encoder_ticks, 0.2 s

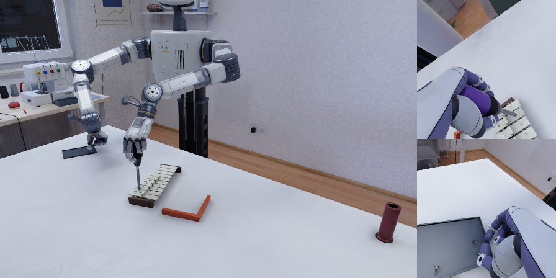R joints 72 31 -109 74 91 -99 -139, 465 -286 16, 6 -31 -95, -98 -20 0, 0, tips 18 36 106, 19 57 108, 7 43 74, -10 40 66, -21 39 59. L joints 86 27 -101 70 60 -53 56, 726 150 167, 0 1 -100, -100 0 0, 27, tips 15 -23 124, 24 -64 125, 7 -65 125, -10 -44 56, -22 -42 51. Torso joints 720. Base. Camera 1510 713 617, -87 -33 -38, -36 93 1
2869,2396,810,2888,3080,919,469,0,18,36,106,19,57,108,7,43,74,-10,40,66,-21,39,59,3024,2354,903,2840,2727,1447,2689,27,15,-23,124,24,-64,125,7,-65,125,-10,-44,56,-22,-42,51,720,0,0,2048

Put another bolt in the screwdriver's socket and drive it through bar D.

2869,2395,810,2886,3081,919,468,0,18,36,106,19,57,108,7,43,73,-10,40,66,-22,39,59,3020,2353,903,2835,2730,1451,2687,12,19,-58,111,21,-48,119,6,-51,120,-10,-44,56,-21,-42,51,720,0,0,2048
